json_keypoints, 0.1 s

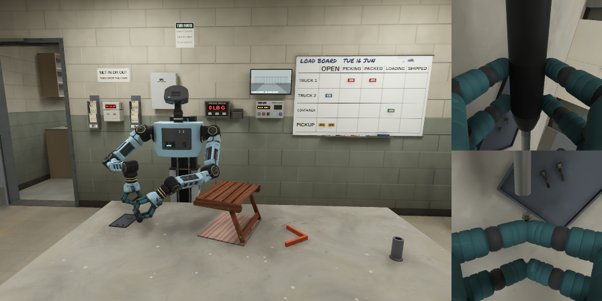R 450 -175 61, -1 0 -100, 50 -87 -1, 0, tips 19 -4 109, 19 5 108, -19 6 109, -19 -6 109. L 586 -92 72, 41 -71 -58, 29 -50 82, 23, tips 19 20 131, 19 -19 130, -19 -19 130, -19 19 130. Base. Camera 1825 425 625, -98 -6 -18, -6 100 0
{"right": {"points": [450.8, -175.4, 180.5, 445.1, -166.2, 60.6, 455.0, -183.6, 60.5], "thumb": [18.6, -4.1, 108.5], "index": [18.6, 4.6, 108.5], "middle": [-18.6, 5.7, 109.5], "ring": [-18.6, -5.9, 109.5]}, "left": {"points": [536.7, -7.3, 141.3, 592.0, -102.6, 89.3, 579.6, -81.2, 54.4], "thumb": [18.6, 19.8, 130.5], "index": [18.6, -19.2, 130.2], "middle": [-18.6, -19.4, 130.4], "ring": [-18.6, 19.4, 130.1]}, "base": [0.0, 0.0, 0.000]}

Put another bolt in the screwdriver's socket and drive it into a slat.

{"right": {"points": [452.3, -174.1, 179.8, 446.7, -165.0, 59.9, 456.6, -182.3, 59.8], "thumb": [18.6, -2.3, 107.3], "index": [18.6, 1.6, 106.3], "middle": [-18.6, 1.4, 106.2], "ring": [-18.6, -1.5, 106.0]}, "left": {"points": [536.6, -7.0, 141.9, 589.9, -98.7, 83.9, 581.7, -84.5, 60.9], "thumb": [18.6, -2.9, 120.8], "index": [18.6, 16.0, 110.1], "middle": [-18.6, 17.2, 107.9], "ring": [-18.6, -18.2, 105.5]}, "base": [0.1, -0.2, 0.000]}
